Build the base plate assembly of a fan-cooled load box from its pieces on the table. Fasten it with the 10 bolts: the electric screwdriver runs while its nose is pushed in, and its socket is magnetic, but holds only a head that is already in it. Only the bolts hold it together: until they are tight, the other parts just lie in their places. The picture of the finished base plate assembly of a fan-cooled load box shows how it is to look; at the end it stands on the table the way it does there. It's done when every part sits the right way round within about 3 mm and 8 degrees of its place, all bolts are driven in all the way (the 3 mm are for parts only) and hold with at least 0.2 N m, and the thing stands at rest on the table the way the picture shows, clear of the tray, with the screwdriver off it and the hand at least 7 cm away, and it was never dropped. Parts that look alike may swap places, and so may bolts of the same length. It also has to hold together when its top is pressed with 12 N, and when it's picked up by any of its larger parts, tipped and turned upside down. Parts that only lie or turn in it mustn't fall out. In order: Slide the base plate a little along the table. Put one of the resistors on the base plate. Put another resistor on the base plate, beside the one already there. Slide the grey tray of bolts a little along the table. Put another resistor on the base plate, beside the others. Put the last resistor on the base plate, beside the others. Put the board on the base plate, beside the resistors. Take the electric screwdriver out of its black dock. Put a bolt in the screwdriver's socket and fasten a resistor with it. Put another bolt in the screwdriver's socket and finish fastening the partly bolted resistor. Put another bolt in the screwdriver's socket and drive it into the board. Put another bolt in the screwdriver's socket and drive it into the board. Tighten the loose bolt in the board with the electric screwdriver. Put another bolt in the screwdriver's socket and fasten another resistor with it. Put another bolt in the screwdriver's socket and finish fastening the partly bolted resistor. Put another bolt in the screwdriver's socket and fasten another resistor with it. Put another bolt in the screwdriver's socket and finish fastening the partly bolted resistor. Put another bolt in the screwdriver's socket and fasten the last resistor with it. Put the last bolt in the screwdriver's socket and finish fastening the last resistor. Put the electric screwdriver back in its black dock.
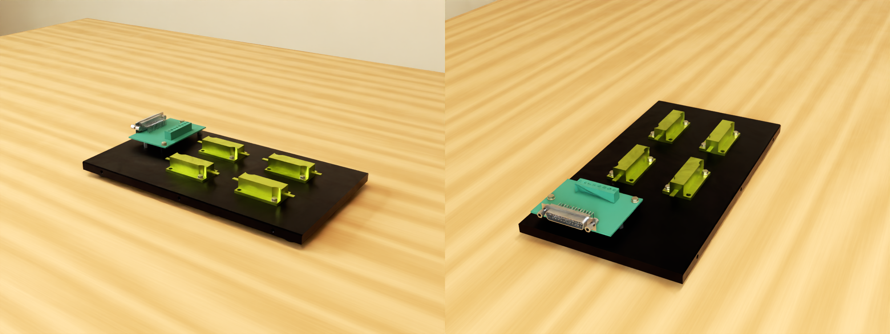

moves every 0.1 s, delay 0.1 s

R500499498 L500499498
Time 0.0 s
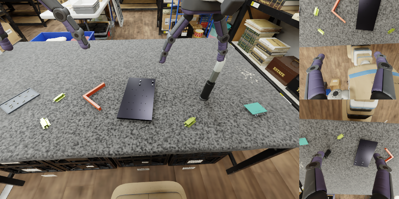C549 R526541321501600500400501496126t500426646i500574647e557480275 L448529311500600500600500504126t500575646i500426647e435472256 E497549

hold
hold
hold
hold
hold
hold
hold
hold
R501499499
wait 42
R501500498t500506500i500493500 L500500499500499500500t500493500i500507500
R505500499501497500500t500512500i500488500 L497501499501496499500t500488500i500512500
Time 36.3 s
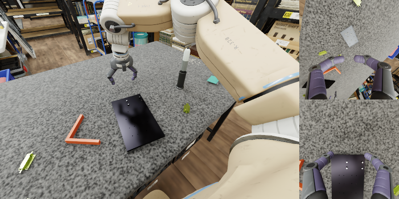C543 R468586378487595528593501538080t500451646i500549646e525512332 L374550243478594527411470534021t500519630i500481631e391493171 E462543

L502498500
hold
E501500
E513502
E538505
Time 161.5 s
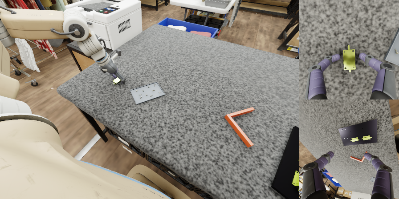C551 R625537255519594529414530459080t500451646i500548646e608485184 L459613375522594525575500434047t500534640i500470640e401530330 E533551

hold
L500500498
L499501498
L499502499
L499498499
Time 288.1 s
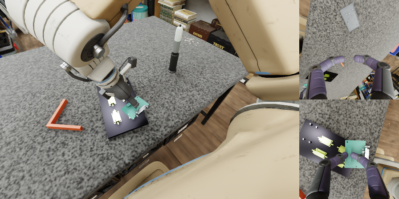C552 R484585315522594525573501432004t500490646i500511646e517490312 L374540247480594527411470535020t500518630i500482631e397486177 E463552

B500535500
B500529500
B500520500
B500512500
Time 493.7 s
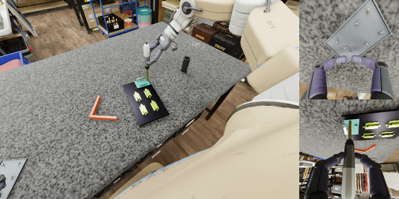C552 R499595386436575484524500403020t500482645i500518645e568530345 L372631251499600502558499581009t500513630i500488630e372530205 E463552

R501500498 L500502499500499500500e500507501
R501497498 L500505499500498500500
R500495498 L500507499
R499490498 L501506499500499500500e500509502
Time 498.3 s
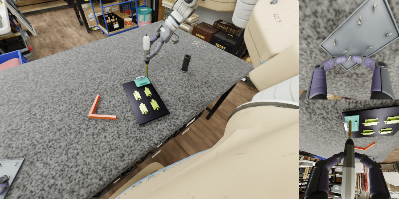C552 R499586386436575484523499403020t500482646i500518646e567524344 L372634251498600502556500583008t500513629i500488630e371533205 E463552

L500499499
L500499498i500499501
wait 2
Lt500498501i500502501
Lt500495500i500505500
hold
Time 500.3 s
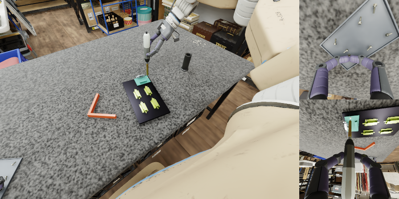C552 R499583386436575484523499403020t500482646i500518646e568523344 L372631250499600502556500583000t500508630i500494630e371532203 E463552

Li500511494
Li500512493
Lt500492495i500512492
Li500513492
hold
Le500507500
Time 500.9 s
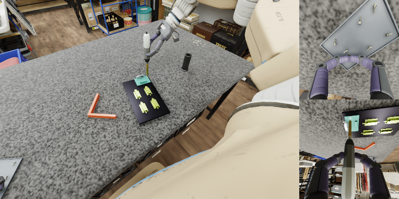C552 R499583386436575484524499403020t500482646i500518646e567523344 L372631250499600502556500583000t500507630i500494630e371532204 E463552

L501499499
L500495498
L500491499
L500487498i500513491
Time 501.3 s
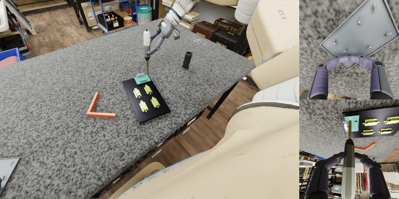C552 R499581386436575484523499403020t500482646i500518646e568521343 L373628250499600502556499583000t500507630i500494630e371530202 E463552

L500485499
L500487500
L501490499
hold
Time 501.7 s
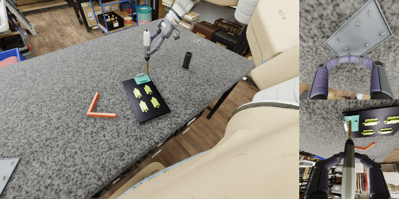C552 R499581386436575484524499403020t500482646i500518646e568522343 L373623250499600502556499583000t500507630i500494630e371528201 E463552

hold
L500499499
hold
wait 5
R499497498500501500500 L501499499500498500500
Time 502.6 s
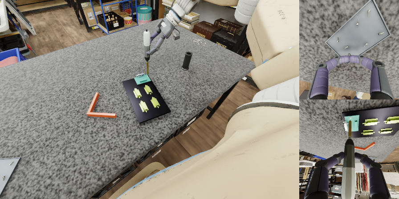C552 R499581386436575484524499403020t500482646i500518646e568522343 L373622250499600501556500583000t500507630i500494630e372527201 E463552

R495496496498504499500 L502498500500495500500
R489496493494508497500 L503497502501491500500
R481496490490515495500 L506497504502483500500
R474497486486521493500 L509497507502474499500
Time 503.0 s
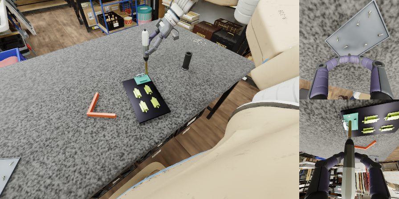C552 R496580385436576485518495402020t500482646i500518646e567522343 L373621251499600502550499587000t500507630i500494630e372528202 E463552

R467498483481527491500 L513497510502464499500
R461500481478533489500 L516499513502456498500
R462505480476535488500 L516500514502452497500
R465508477475537488500 L516500515502448496500e503505516
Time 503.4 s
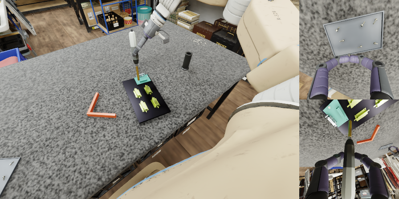C552 R483580379441580488478470407020t500482646i500518646e560523345 L379621255499600504503496600000t500507630i500494630e372529204 E463552

R470511474475537488500 L517500515501448496500
R474513471475537488500 L518500516501448495500
R478517468475537487500 L519501515501448495500e504506515
R480515465475537488500e478512498 L518499516501449494500e505500515
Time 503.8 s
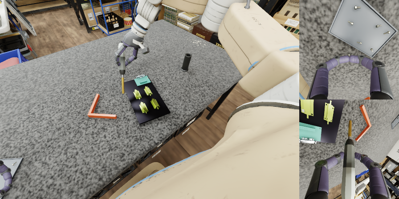C552 R469589368450586487429451449020t500482646i500518646e548528345 L386624263502600506432497573000t500507630i500494630e373535210 E463552

R483516461475537488500e484511498 L518499515500449493500
R485517456475537488500 L518499515499448492500e505507514
R487516454476535488500 L517500515498448492500
R487515451477534489500 L517500517498448492500
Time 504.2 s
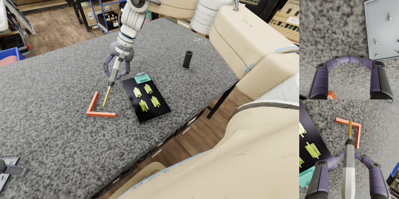C552 R461593352457588480410459512020t500482646i500518646e541530344 L394621270506599508400506507000t500507630i500494630e375533215 E463552

R489520450478532489500 L517503515497449491500
R488518452480529491500 L517500516497449491500
R490519456483524492500 L517499515497449490500e505503512
R490519461487519494500 L517499515496450490500
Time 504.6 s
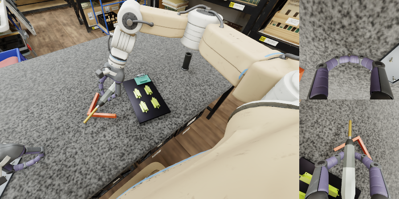C552 R455603332459587472423484562020t500482646i500518646e537542344 L401623278512599511425516436000t500507630i500494630e377539221 E463552

R488519466490515496500 L517499515495449489500i500514491
R488518474493510497500 L517500515494450488500
R489514482496505498500 L516501516493451488500e506511511
R491509489e489506496 L515502515493454489500
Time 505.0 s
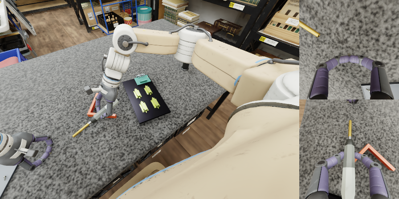C552 R449612318459585468439501579020t500482646i500518646e532551341 L408624285519597514491516402000t500507630i500494631e379543225 E463552

R494505494 L514504512494461490500
R497501497 L511506509495468492500
R499500497 L508508506496477494500
L505507504498486497500
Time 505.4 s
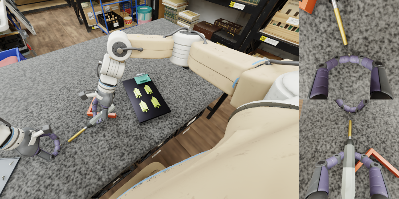C552 R446614315459585467440502580020t500482646i500518646e529552340 L413625290524596517549504413000t500507630i500494631e382546228 E463552

L503506502
R502498500500501500500 L501505500500498500500
hold
hold
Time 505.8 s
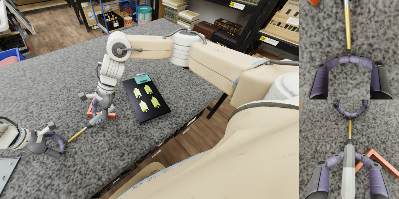C552 R446614314459585467440502580020t500482646i500518646e529552340 L414628292524595518560500420000t500507630i500494631e383549229 E463552

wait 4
L501499499
L501500499
L501501499i500514490
hold
hold
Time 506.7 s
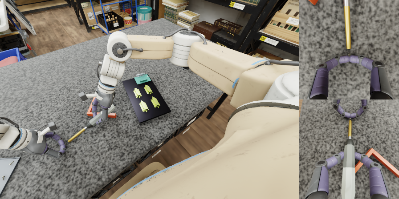C552 R446614315459585467440502580020t500482646i500518646e529552340 L414629292524595519560500420000t500507630i500494631e382549229 E463552

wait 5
Le503512500
hold
hold
R501498499
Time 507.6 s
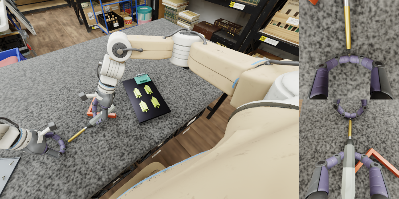C552 R446614315459585467440502580020t500482646i500518646e529552340 L414629292525595519560500420000t500507630i500494630e383552228 E463552

hold
hold
hold
L501499499
hold
L501500499
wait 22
Lt500492496
Ri500455470
hold
hold
hold
R500500497
R498502495
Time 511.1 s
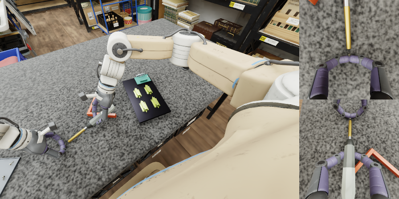C552 R446614314459585467440502580020t500482646i500518646e529552340 L414629292524595518560500420000t500507630i500494631e383552228 E463552

R498502495
R498500496 L501499499i500514489
R498499497
R498499497 L501500499
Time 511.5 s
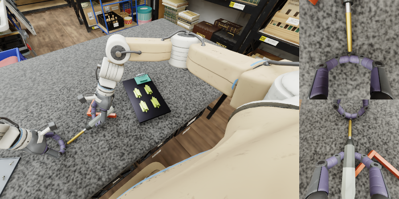C552 R445616313459585467440502580020t500482646i500518646e527553339 L414629292524595518560500420000t500507630i500494631e383552228 E463552

R499499497
R498498497
R498498497
R497498497
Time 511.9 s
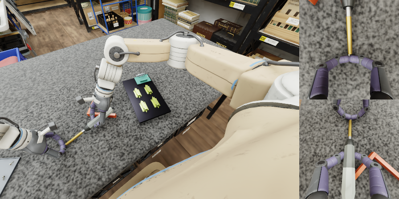C552 R443616312459585467440502580020t500482645i500518646e526553338 L414629292524595518560500420000t500507630i500494631e383552228 E463552

R496499496
R496499496
R496498495
R496498495
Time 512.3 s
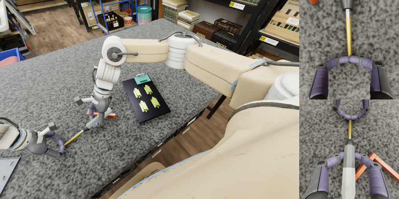C552 R442616312459585467440502580020t500482645i500518646e525553338 L414629292524595518560500420000t500507630i500494631e383552228 E463552

R495498495
R495499495
R496499495 Lt500493496
hold
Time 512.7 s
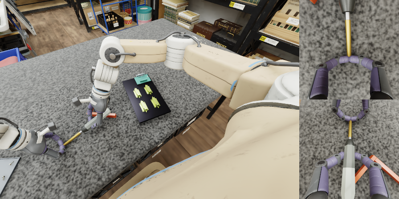C552 R441616311459585467441502580020t500482645i500518645e524553337 L414629291524595518560500420000t500507629i500494630e383552228 E463552

R497498496 Lt500495498i500512492
Lt500497499i500509494
Lt500498500i500507496
Lt500499500i500506496
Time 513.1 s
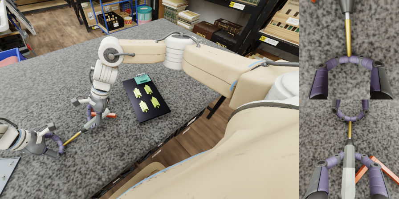C552 R440616311459585468441502580020t500482645i500518645e523553337 L414629291524595518560500420000t500507629i500494630e383552228 E463552

R501498498
R503498499
R504499500
R504499501
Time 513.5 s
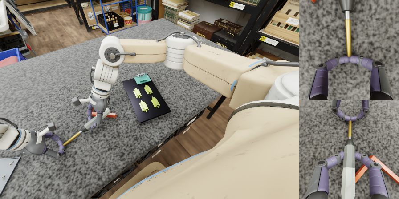C552 R441616311459585467440502580020t500482645i500518645e524553337 L414629291524595518560500420000t500507629i500494630e383552228 E463552

hold
Lt500498500i500507496
R501498499 L502500500i500508495
Lt500497499
Lt500496499i500509494
Li500510494
L502499500t500495498i500511493
hold
L502500500t500494498i500512492
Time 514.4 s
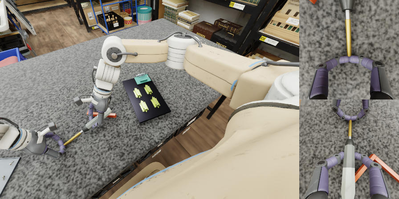C552 R442616311459585467440502580020t500482646i500518646e525554338 L414629292524595518560500420000t500507629i500494630e383552228 E463552

Lt500494497i500513491
Lt500493497
L502499500i500514490
hold
L502500500
Rt500533481
hold
L502499500
hold
L502500500
hold
hold
L502499500
hold
L502500500
hold
hold
hold
hold
hold
L502499500
hold
L502500500
hold
hold
hold
hold
hold
L502499500
hold
L502500500
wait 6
Lt500488492i500522482
Lt500484489i500526477
L501499500t500492495i500514490
Lt500501500i500500501
R502497500 L500496499t500503500i500498500
L499492498t500502500
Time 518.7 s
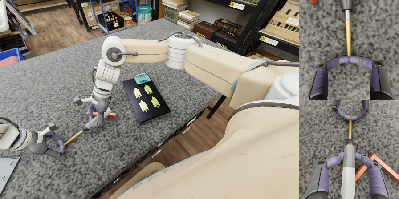C552 R442616311459585467440502580020t500482645i500518646e525554338 L414629292524595518560500420000t500507629i500494630e383552228 E463552

R505494502 L495488495t500501500
R508490504 L491486490499499501500t500504500i500494500e494485494
R511484508500499500500 L485486484498497502500e491478490
R514478510501498501500 L478488479497495502500t500501501i500498501e490479486
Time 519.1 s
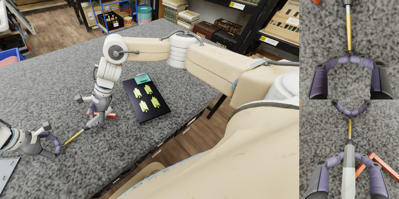C552 R444614312459585467440502580020t500482645i500518646e527553339 L412625289524595518560500420002t500510629i500491630e381549226 E463552

R515473516503495502500 L472491474496494503500t500502501i500497501
R515471524506491503500 L467492469495492504500e489482480
R513471532510485505500e509470507 L463495465494491505500t500502500
R511472539515478507500 L461496464494491506500e491482478
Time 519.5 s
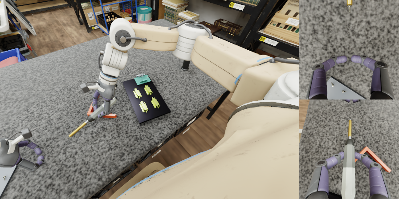C552 R449605320459585468435496576020t500482645i500518646e532547342 L400622279518597515567499426009t500513630i500487631e376542218 E463552

R509475543519473509500e505466502 L461497464494491506500
R510478546522468510500 L459497462493490506500
R509477546524465512500 L461496465494491505500e496488482
R511482542525464512500 L466501469494492505500
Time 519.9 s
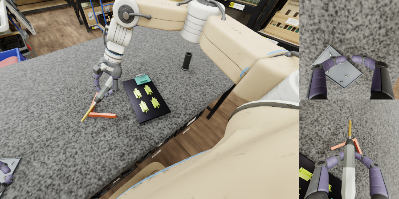C552 R453595338459588475414471542020t500482645i500518646e536533343 L382622264508599509577499436011t500514630i500486631e372536207 E463552

R511480538525464513500 L473501476496493504500
R512478535526463513500 L480502480497495503500e500494495
R515478530527462513500e515485500 L487502486497497503500
R518479526526463512500 L494501493499498502500e501497503
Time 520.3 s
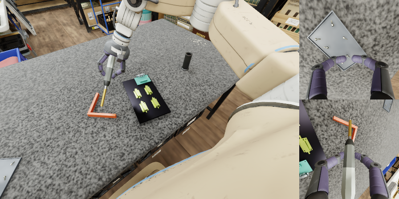C552 R458589355453587484416451479020t500482645i500518646e541526344 L369624253503600503583499444011t500514630i500486631e371534201 E463552

R523482522526463512500e525494501 L499502496499499501500
R524477518526462513500 L500498500e501497504
R530485514525463512500
R532481513525463513500
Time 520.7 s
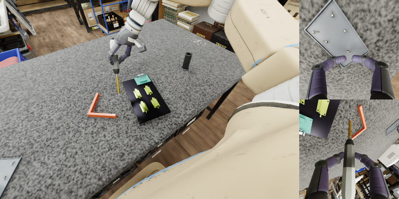C552 R467580365445583489452458423020t500482645i500518646e553520344 L367623251501600501584500446011t500514630i500486631e371532200 E463552

R533488511523465512500e530494497 L501498499
R531495509521469510500
R526502507517475508500
R520507504512482506500
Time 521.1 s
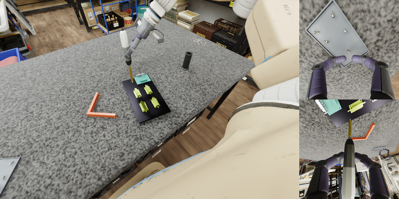C552 R480575370438577486504486401020t500482645i500518646e567518343 L367622251501600501584500446011t500514630i500486631e371531200 E463552

R513510502508488504500
R507511500504494502500
R503510499
R502505499501500500500
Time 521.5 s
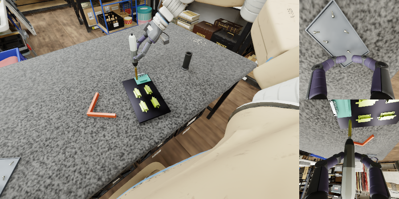C552 R485579372436575484523499403020t500482645i500518646e571521343 L367623251501600501584500446011t500514630i500486631e371531200 E463552

R501501499
hold
hold
hold
hold
